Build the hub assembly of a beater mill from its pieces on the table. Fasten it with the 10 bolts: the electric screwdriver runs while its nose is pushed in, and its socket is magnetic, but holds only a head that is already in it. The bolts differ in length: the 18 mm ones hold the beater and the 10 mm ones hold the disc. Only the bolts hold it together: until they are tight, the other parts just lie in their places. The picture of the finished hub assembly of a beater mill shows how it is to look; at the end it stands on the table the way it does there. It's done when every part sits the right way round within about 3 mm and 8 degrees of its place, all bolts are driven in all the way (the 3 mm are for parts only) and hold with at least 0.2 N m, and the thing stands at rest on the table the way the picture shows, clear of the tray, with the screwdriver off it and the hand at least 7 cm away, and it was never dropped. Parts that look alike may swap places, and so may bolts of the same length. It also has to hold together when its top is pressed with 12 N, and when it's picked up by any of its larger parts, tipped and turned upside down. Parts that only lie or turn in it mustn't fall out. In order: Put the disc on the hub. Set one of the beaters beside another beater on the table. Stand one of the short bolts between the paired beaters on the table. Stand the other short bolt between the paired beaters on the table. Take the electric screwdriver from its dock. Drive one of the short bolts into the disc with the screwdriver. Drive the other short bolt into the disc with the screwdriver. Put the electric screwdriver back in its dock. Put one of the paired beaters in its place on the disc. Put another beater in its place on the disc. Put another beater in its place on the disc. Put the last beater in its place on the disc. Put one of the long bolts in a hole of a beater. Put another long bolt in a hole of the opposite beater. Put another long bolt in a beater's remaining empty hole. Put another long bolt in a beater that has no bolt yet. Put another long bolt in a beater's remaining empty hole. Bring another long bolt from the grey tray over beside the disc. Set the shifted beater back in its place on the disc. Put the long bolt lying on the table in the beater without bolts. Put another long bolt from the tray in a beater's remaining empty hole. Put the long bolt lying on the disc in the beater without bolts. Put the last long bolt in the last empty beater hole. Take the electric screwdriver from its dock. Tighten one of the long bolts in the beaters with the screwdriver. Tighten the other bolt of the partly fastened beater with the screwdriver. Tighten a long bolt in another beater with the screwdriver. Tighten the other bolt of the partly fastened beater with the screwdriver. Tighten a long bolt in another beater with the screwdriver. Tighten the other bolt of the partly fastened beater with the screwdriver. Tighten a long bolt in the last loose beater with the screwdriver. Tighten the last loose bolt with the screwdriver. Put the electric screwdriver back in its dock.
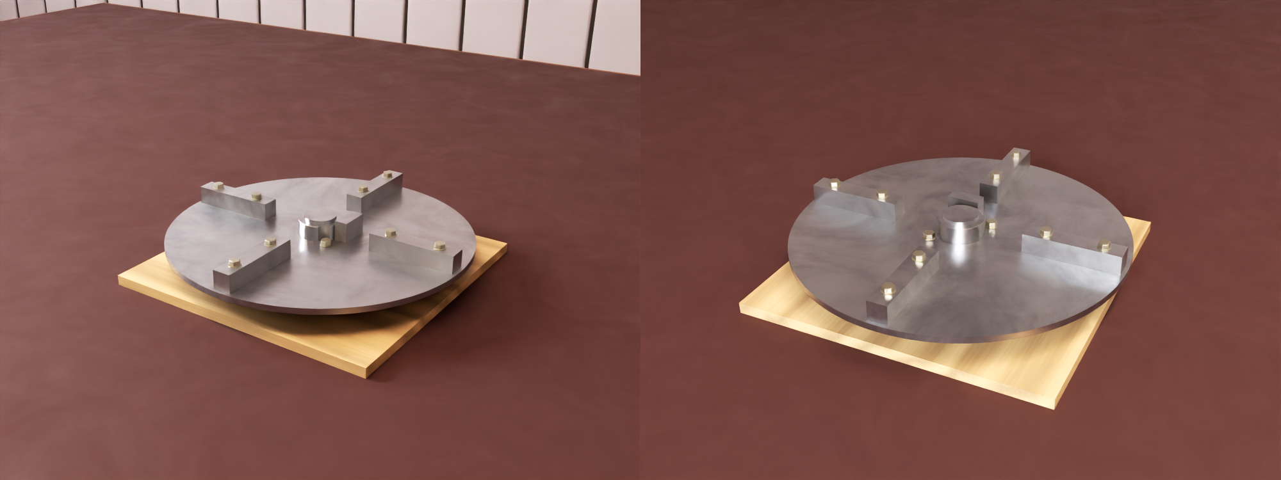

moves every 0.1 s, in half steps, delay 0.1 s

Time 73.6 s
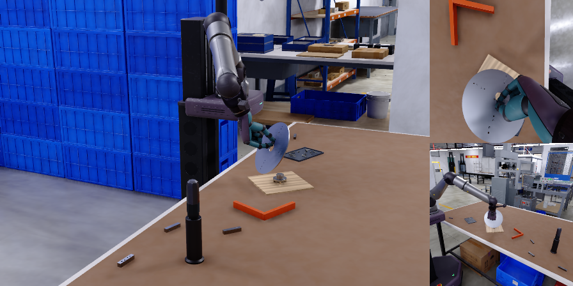C517 R541640694588543520458590491000t515540623i517555623m507545563r490543556l478542551e499552768

R493528486
R494530487498500501500
R494524492
R497516495498500504500
R497510499498500504500
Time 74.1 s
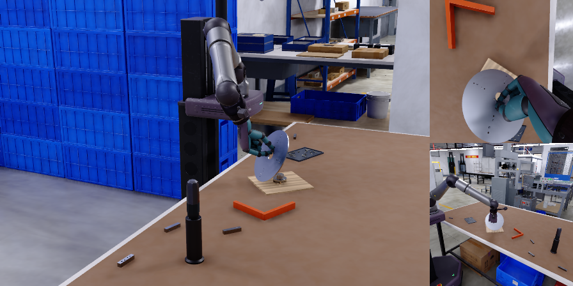C517 R541646691588543520458590491000t515540623i517555623m507545563r490543556l478542551e499557764

R499508503497500507500
R503508505497500507500
R509506506496500512500
R513506506494500516500
R517504508492500520500
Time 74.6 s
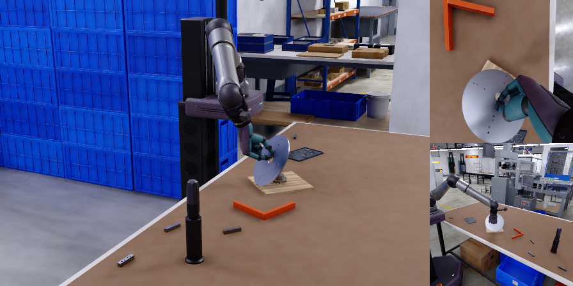C517 R541649691586548519453588490000t515540623i517555623m507545563r490543556l478542551e501557764

R518504509493500522500
R518502509493502522500
R518504509491500523500
R517504508491500523500
R518506509492500524500
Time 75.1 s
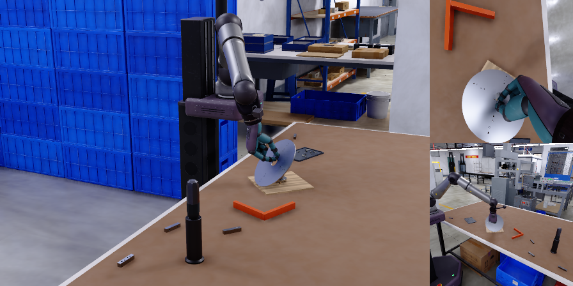C517 R545652692577562516440579485000t516540623i517555623m507545563r490543556l478542551e510552766

R517506511492500524500
R517508511492500524500
R517510511492500524500
R516510509492500524500
R516510509491500523500
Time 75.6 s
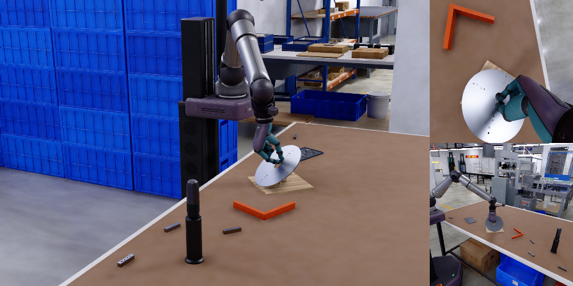C517 R549655693564576512427565481000t515540623i517555623m507545563r490543556l478542551e520550768

R515508504491500523500
R513510506493500522500
R513510506493500522500
R512508507493500519500
R509504506494500516500
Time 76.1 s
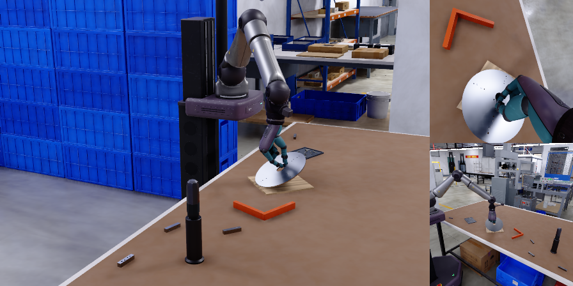C517 R552659694550586508417551478000t516539623i517555623m507545563r490543556l478542551e531550770

R503502505
hold
hold
hold
hold
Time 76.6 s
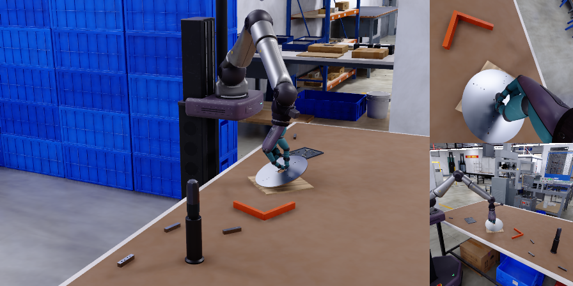C517 R553660695544589506414544476000t515539623i517554623m507545563r490543556l478542551e536550771

hold
hold
hold
hold
hold
Ri509463473
hold
hold
hold
hold
hold
hold
hold
Rt505531484
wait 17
R498494501498502501500
R497496502498502504500
R497498502496502505500
R497500502497502507500
R497500502496502508500
R498500501495502511500
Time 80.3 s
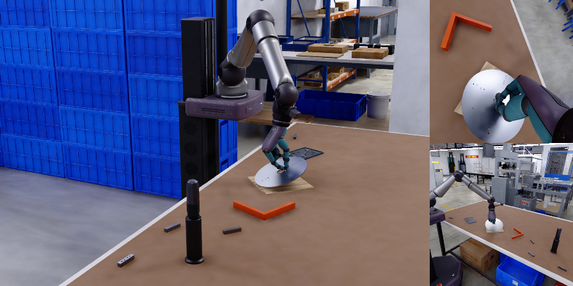C517 R552661695542591504412541477000t515539623i517554623m507545563r490543556l478542551e538551772

R499498503494502513500
R502498503496502515500
R502498503494500516500
R502498503494500516500
R502498503494500516500
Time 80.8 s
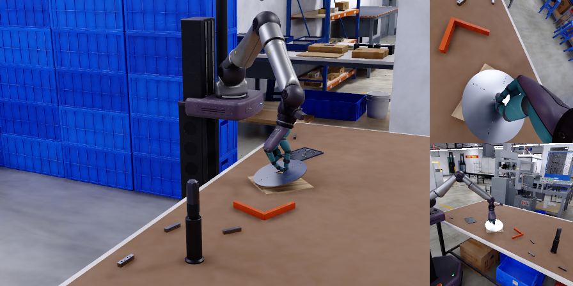C517 R552662694532595500408531477000t515539623i517554623m507545563r490543556l478542551e543552773

R505498504496500515500
R503498505494500513500e522508504
R502496503495500511500
hold
R499494503498500504500
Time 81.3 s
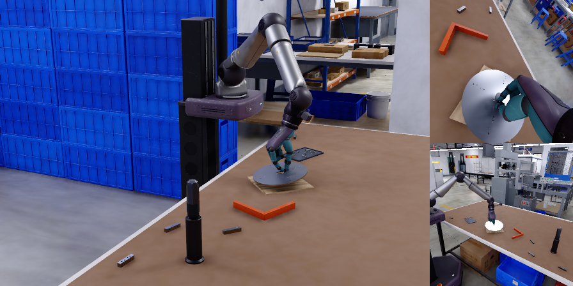C517 R553663695523597497405521476000t515539623i517554623m507545563r490543556l478542551e549553774

hold
hold
hold
Rt506532483i509464474
hold
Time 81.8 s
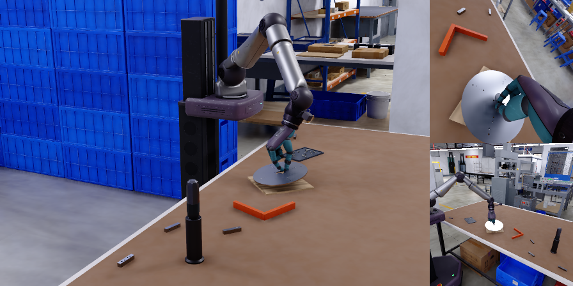C517 R553663695522598496405520476000t515538623i517554623m507545563r490543556l478542551e550554775

hold
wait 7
Rt505533482
hold
hold
Rt506533482
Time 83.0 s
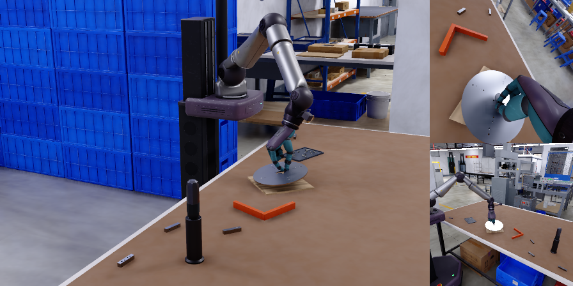C517 R553663695522598496405520476000t515538623i517554623m507545563r490543556l478542551e550554775

hold
Ri509465475
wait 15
Ri508465476
hold
hold
hold
hold
hold
hold
hold
hold
hold
hold
Rt507534481
hold
hold
hold
hold
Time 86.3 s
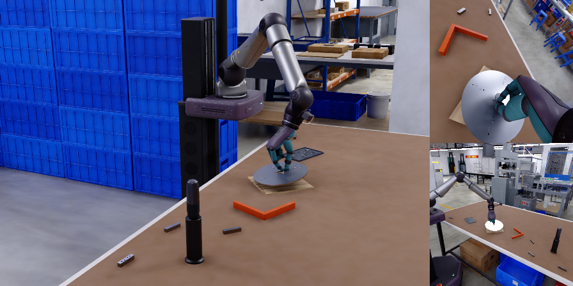C517 R553663695522598496405520476000t516538623i517554623m507545563r490543556l478542551e550554775

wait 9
Ri508466476
hold
hold
hold
Rt506534481
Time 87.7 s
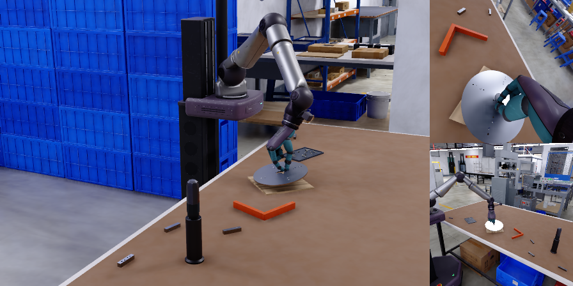C517 R553663695522598496405520476000t516538623i517554623m507545563r490543556l478542551e550554775

Ri508466477
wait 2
R499498503498500504500
R499500503497502509500
R502502503494502513500
R502502503493502514500
R501502502494502513500
R499502503496502512500
